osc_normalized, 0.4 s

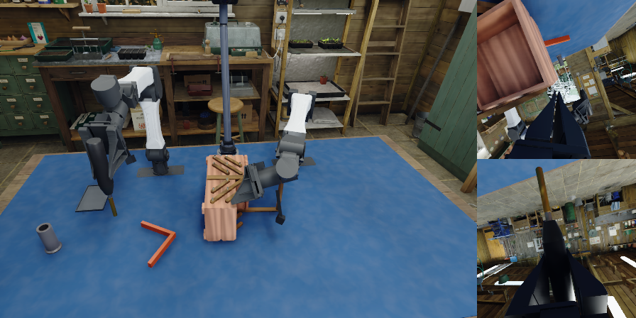R 520 -362 326, 95 -11 -30, 12 99 1, 35. L 485 -37 174, -10 -94 -32, 80 -27 54, 4. Camera 1113 -134 744, -82 14 -55, 15 99 2

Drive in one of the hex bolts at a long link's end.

[-0.016, 0.563, 0.065, -0.001, -0.002, 0.289, 0.34, 0.005, -0.005, 0.005, -0.008, -0.011, -0.002, 0.90]
